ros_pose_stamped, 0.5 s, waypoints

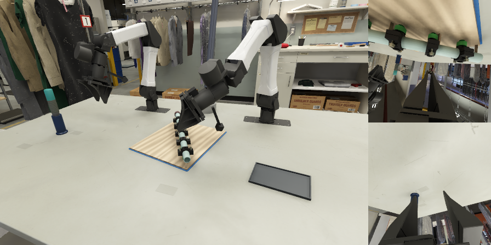R 312 -402 127, 40 -12 -91, 30 95 0, 61. L 424 27 94, 44 -75 -49, 87 50 1, 8. Camera 971 268 381, -84 -35 -41, -37 93 -4
right_pose: {position: {x: 0.3121, y: -0.4022, z: 0.1269}, orientation: {x: 0.151, y: 0.965, z: -0.031, w: 0.210}}
right_gripper: {position: 0.0614}
left_pose: {position: {x: 0.4241, y: 0.0272, z: 0.0937}, orientation: {x: 0.435, y: 0.746, z: -0.249, w: 0.439}}
left_gripper: {position: 0.0081}

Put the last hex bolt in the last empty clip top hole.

right_pose: {position: {x: 0.3130, y: -0.4020, z: 0.1266}, orientation: {x: 0.146, y: 0.966, z: -0.031, w: 0.209}}
left_pose: {position: {x: 0.4200, y: 0.0213, z: 0.0817}, orientation: {x: 0.435, y: 0.746, z: -0.249, w: 0.439}}
left_gripper: {position: 0.0000}
